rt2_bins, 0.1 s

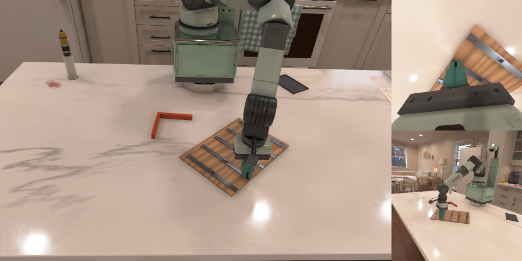R 569 101 25, 0 1 -100, -3 -100 -1, 4. Camera 1155 -93 649, -78 5 -62, 3 100 4

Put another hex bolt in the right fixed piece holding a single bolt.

0 128 127 129 128 128 128 255
